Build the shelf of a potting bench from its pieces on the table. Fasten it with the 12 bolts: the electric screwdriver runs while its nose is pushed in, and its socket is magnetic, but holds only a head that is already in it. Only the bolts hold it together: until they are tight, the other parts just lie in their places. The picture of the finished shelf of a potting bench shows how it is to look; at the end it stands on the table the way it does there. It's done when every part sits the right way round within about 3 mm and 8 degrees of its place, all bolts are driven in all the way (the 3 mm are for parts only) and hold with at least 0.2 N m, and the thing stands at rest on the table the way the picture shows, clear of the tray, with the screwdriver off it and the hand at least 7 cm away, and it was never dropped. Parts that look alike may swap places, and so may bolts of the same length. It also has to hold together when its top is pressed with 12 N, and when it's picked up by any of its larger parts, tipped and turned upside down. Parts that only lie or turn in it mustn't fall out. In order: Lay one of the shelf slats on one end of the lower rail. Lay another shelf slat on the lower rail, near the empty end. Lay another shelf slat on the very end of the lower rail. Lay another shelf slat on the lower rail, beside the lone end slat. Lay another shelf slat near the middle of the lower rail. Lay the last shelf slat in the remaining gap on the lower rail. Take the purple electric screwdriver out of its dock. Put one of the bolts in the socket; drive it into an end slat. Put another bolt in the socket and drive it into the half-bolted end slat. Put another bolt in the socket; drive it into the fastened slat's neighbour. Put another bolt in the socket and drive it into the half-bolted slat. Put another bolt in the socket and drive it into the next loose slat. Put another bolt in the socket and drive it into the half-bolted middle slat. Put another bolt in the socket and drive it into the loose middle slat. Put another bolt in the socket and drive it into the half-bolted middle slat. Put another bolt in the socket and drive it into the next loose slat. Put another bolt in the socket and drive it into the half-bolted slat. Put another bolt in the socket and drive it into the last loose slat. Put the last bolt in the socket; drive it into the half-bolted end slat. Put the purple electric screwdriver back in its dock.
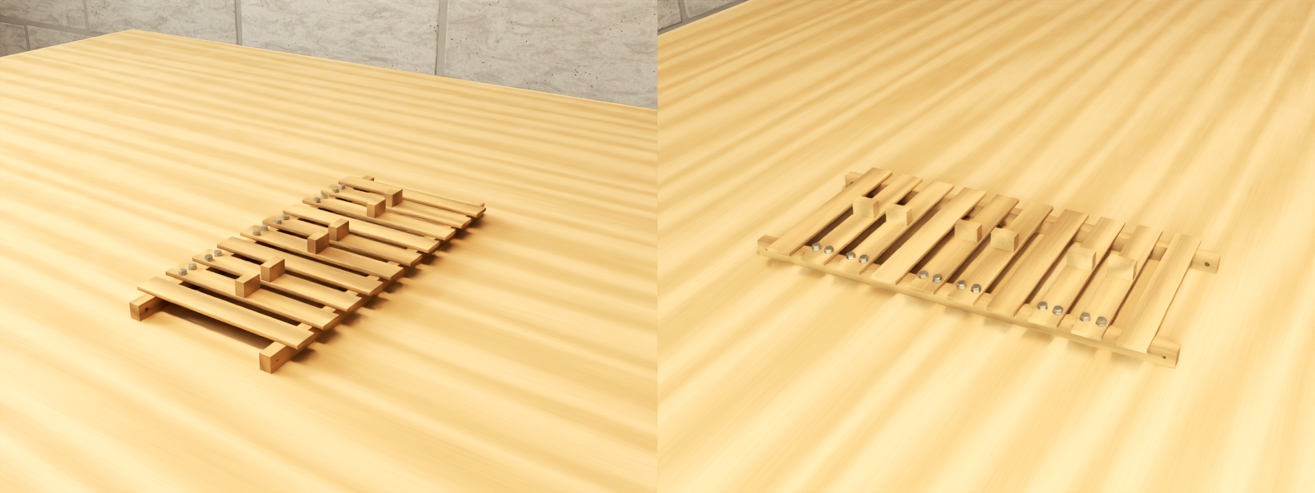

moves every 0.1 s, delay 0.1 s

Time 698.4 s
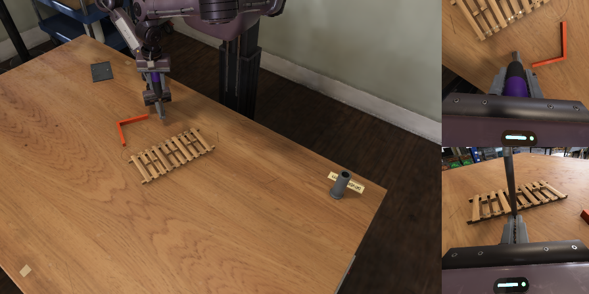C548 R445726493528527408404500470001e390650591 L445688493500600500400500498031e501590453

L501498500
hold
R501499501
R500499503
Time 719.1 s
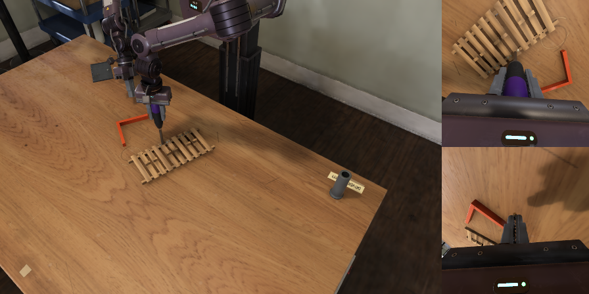C548 R410727527512587452538541583001e391621621 L446701467500600499401500513031e509596446

R525498473489472515500
R527499475489472515500
R526498473488472516500 L501503501
R526499473488473517500
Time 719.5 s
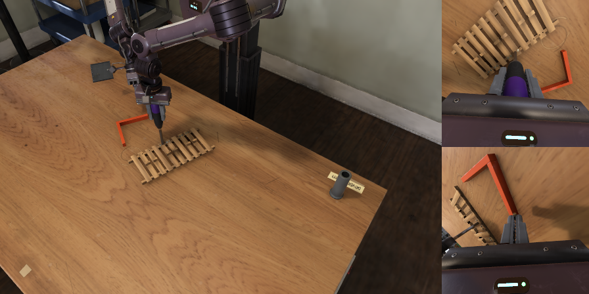C548 R420727514515581444490558581001e387627613 L446701467500600499401500513031e508596446

R526500473488474518500
R526500473488474518500
R526499473488475519500 L501503501
R526499473487475519500
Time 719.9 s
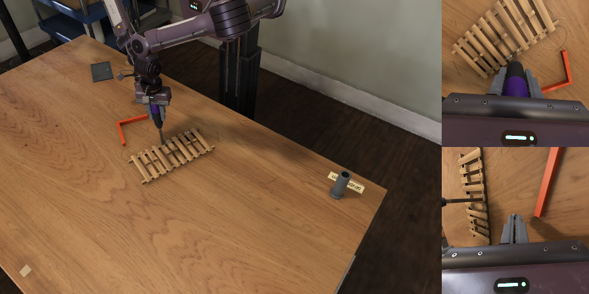C548 R431727502518575436445561557001e385634603 L446702467500600499401500513031e508596446

R526500473487476520500
R526500473487477521500
R526501474487477521500
R526501474486477521500e503513468
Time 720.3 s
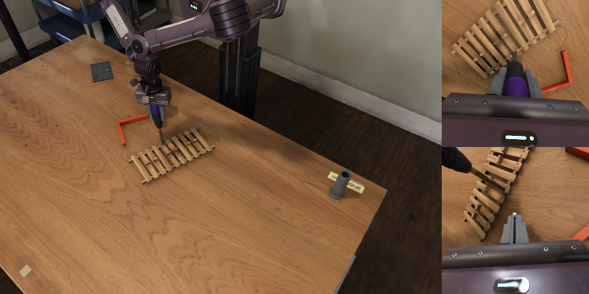C548 R443727490520568430413546520001e385642592 L446702467500600499401500513031e508597447

R525501473486478522500
R523502475487481521500
R521503479489484518500
R517505484491487514500
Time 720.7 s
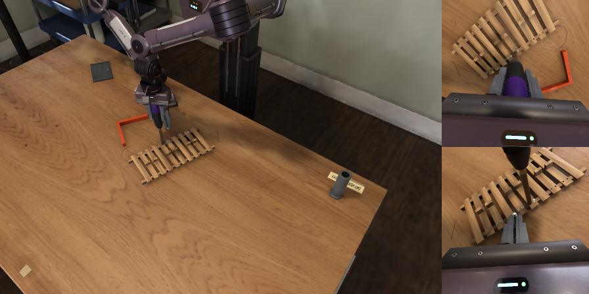C548 R453729478523561424403516484001e387648578 L446702466500600500401500513031e508596446

R512507488493490511500
R507508493495494507500
R503508497
R501507500
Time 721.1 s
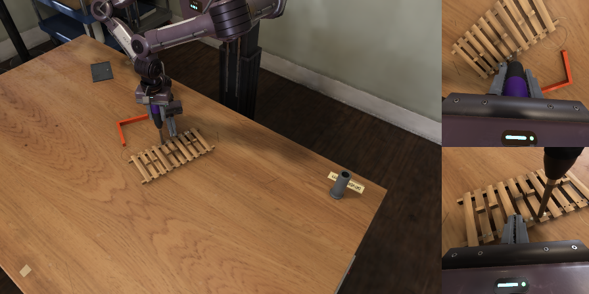C548 R457732473524557421404500471001e390652570 L446702466500600500401500513031e508596446

R500505501
R501503501500500501500
R501503501
R500503502
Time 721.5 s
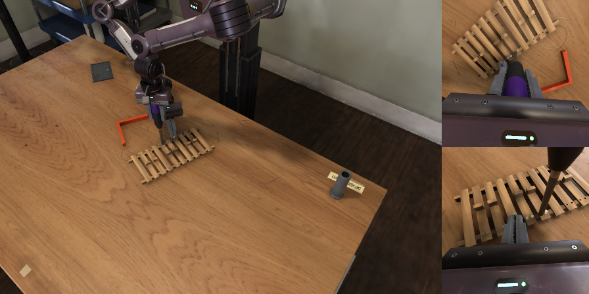C548 R457734473524557421404499471001e391654570 L446702467500600499401500513031e508596446

R500504502
R500504502501500500500 L501503501
hold
hold
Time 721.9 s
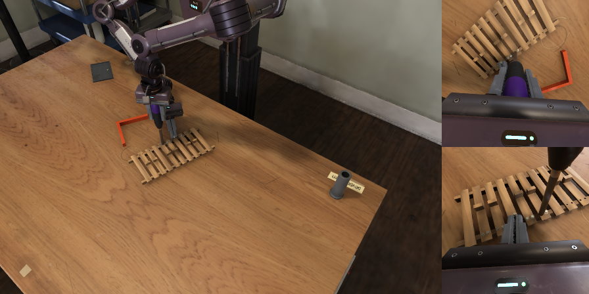C548 R457734473524556421404500471001e391654570 L446702467500600499401500513031e508596446

hold
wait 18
L501501501
L500500501
L500499501
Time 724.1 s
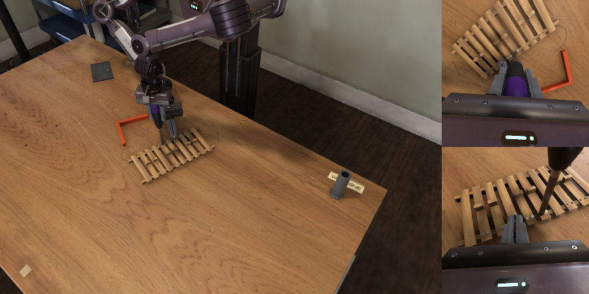C548 R457734473524556421404500471001e391654570 L446701467500600499401500513031e508596446

L500498501
L501496501
L501493501
R500503502 L500487501
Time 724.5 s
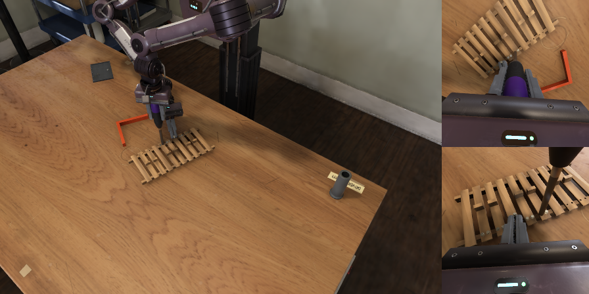C548 R457734473524556421404500471001e391654570 L446701467500600499401500514031e508596446

R500501501 L501484501
R501499501 L501489500
R501496501 L501496500
R500493500
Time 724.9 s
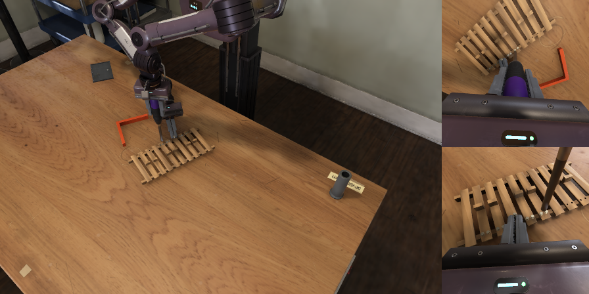C548 R457734473524557421404500471001e391654570 L446696467500600500401500513031e510594446

R500490501
R497486507498500499500 L501495501499501500500
R493483514494500498500 L501491502
R487487525490500497500 L501486507500506500500
